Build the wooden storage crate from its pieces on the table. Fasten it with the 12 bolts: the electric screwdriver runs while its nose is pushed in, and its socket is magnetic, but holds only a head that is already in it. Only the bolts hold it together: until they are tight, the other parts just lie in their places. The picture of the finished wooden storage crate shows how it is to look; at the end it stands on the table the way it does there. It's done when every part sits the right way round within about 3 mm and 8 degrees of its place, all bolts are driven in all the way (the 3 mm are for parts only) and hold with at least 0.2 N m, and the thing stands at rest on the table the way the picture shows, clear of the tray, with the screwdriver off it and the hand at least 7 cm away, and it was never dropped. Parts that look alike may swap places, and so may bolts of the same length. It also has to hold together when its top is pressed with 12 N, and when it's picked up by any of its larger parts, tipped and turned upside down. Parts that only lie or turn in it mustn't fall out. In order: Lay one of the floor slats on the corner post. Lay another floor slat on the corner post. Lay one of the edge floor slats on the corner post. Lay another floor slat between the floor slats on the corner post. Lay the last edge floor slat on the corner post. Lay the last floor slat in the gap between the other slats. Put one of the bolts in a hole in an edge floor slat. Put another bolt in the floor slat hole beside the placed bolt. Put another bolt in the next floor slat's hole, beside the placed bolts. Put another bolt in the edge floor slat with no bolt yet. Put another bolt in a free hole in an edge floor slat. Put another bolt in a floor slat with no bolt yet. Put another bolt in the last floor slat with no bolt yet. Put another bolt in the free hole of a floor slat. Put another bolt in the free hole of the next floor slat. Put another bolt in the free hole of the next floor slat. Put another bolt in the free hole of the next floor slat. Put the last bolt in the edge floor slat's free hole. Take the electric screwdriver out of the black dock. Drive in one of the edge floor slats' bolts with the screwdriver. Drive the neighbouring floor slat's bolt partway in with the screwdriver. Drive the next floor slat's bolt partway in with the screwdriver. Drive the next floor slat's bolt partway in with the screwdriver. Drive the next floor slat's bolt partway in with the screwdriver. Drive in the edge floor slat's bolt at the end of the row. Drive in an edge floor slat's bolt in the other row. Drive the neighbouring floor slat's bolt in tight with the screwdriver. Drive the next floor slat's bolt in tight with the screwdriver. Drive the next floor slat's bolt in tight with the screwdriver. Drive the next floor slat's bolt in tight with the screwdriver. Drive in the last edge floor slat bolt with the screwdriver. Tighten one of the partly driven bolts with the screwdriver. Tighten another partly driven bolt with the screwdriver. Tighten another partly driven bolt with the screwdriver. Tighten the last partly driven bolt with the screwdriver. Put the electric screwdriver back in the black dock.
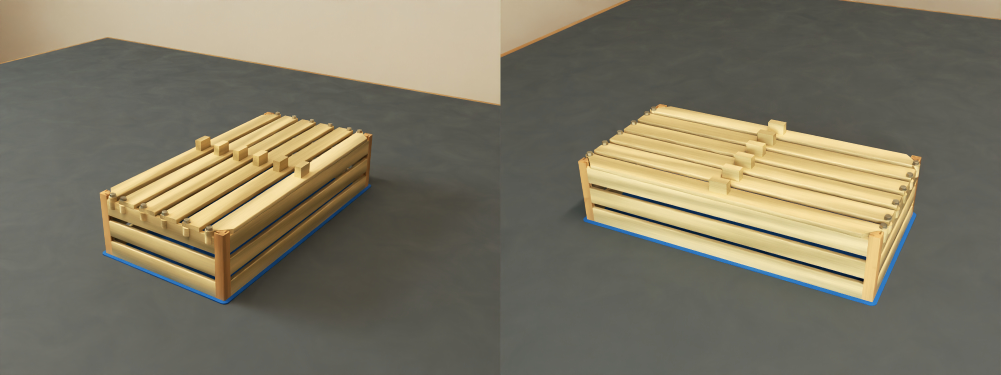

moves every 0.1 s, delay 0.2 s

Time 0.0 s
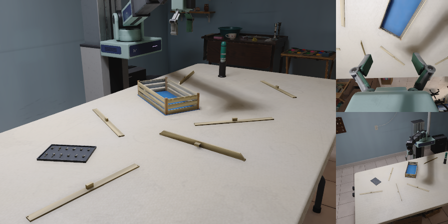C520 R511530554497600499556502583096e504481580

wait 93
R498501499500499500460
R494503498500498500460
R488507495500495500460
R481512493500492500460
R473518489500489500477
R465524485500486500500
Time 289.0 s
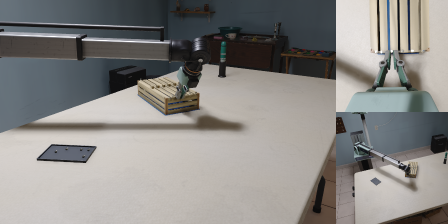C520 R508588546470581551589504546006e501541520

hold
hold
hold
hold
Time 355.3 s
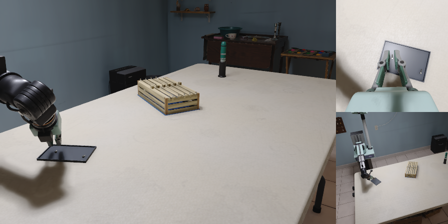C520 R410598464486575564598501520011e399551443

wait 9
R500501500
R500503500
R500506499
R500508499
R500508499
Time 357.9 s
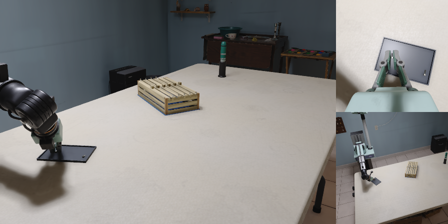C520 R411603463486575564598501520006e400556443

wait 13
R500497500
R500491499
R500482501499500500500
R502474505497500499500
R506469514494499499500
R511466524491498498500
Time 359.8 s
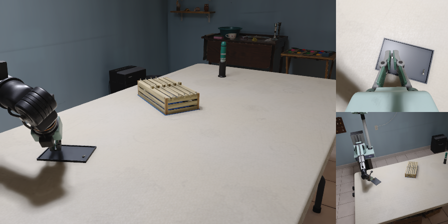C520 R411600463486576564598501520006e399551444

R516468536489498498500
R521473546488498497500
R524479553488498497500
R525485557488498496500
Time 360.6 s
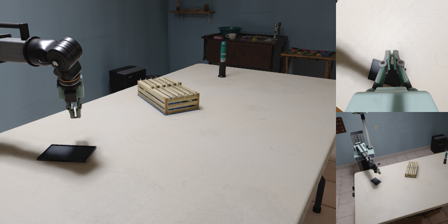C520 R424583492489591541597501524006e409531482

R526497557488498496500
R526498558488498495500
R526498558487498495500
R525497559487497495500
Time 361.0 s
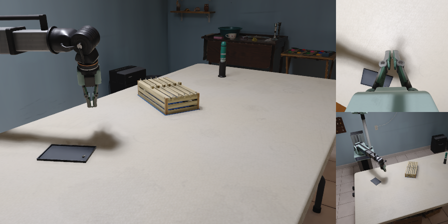C520 R433581512491596526596501527006e415528506

R525496559488497495500
R525496559488497496500
R526496558488498495500
R527496559488498495500
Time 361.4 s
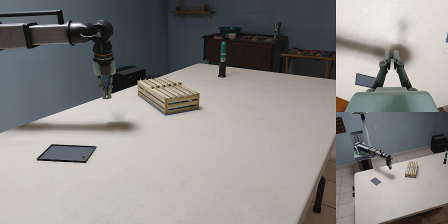C520 R442580532496599511595500530006e421525530

R527496559488498495500
R527496559488497495500
R526497559488497495500
R526496559487497495500
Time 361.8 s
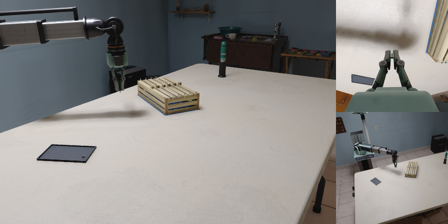C520 R451579552501600496595500532006e428524555

R526496559487497494500
R526497559488497494500
R526497558488497494500
R526498558488497494500
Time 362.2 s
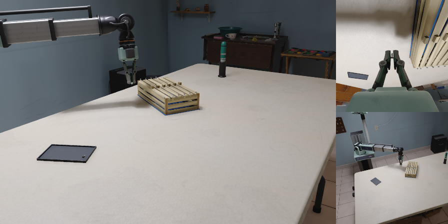C520 R460577573508598481593500536006e434524580

R526498558488497494500
R526498559488497494500
R526499559488498494500
R526500558488497494500
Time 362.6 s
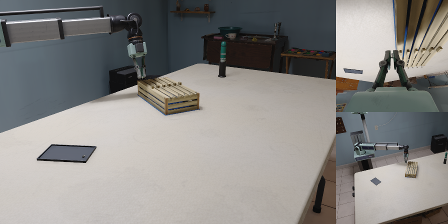C520 R469576593515593468592499539006e440526605

R525502556488497495500
R524504553489497495500
R522507548490498495500
R518509541492498495500
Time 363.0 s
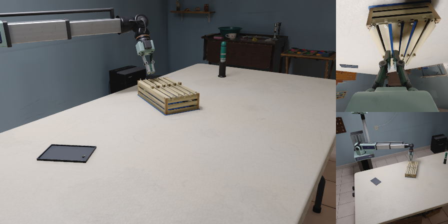C520 R478576612522587455591499542006e446530629

R514511534493498496500
R511512526494498497500
R508512519495499498500
R505512511497499498500
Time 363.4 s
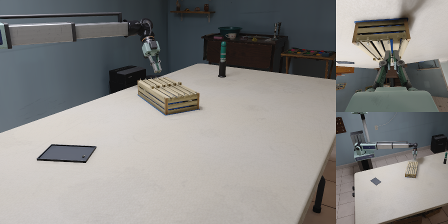C520 R484580626527581447590498544006e450536644

R502511505
R500509502
R499506500500500500500
R499504500
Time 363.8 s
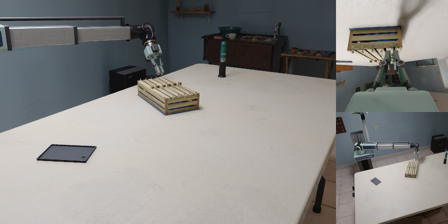C520 R486584630529578445589498545006e450541648

hold
R500502500
hold
hold
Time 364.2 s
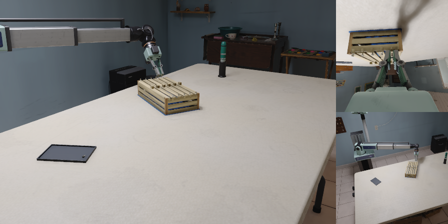C520 R485585630529578445589498545006e450542648

hold
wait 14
R500502500
R499505499
R499506499
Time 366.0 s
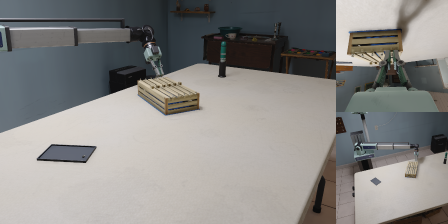C520 R485585630529578445589498545006e450542648

R499505499
hold
hold
R500501500
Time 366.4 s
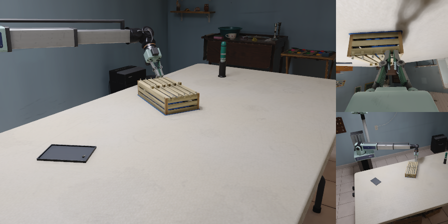C520 R485587630529578445589498545006e450543648

hold
hold
hold
hold
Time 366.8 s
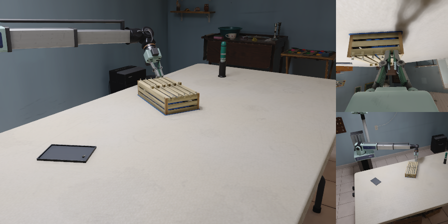C520 R485587630529578445589498545006e450544648

hold
hold
hold
hold
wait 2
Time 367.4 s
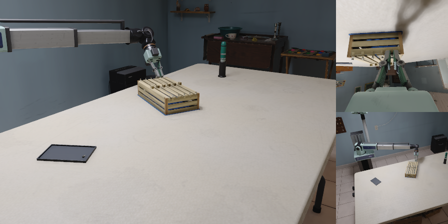C520 R485587630529578445589498545006e450544648

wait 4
R500500500500500500514
R500500500500500500505
hold
hold
R500499500
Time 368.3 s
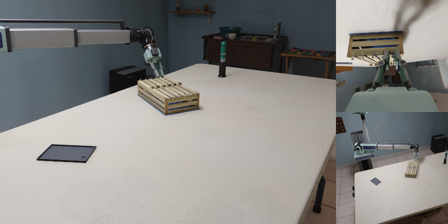C520 R485587630529578445589498545012e450544648

R500494500
R499487499
R498479496502501501500
R497474489505502502503
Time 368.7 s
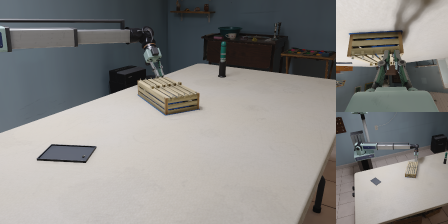C520 R485585630529578445589498545011e450542647

R493476474509504504500
R489482459512505506500
R486488446514506507500
R484493439516506507496
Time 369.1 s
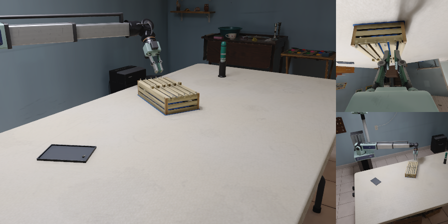C520 R483578622524584451591498542014e450532638

R483498436517506507500
R483500436517507507500
R482501437517507507500
R482502438517507507500
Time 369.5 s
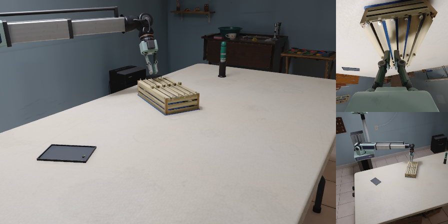C520 R477576601514593467594498535010e448526610

R482503438517506506500
R483504438517506505500
R484505438517506505500
R484504438517507505500
